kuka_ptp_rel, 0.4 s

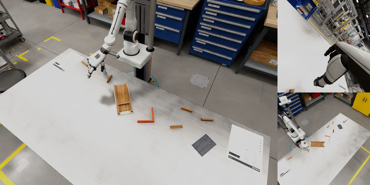R joints -5 -9 140 -88 25 77, 546 -38 942, 14 -26 -95, 97 -16 19, 80, tips 21 -2 177, 21 135 178, 8 62 105, -14 57 94, -31 55 85. Torso joints 467. Base. Camera 1157 757 1847, -53 -33 -78, -52 86 0

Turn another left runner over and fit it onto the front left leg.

PTP_REL {A1 6.40, A2 -3.90, A3 2.15, A4 -1.16, A5 -8.15, A6 -6.08}
GRIP(79.6)
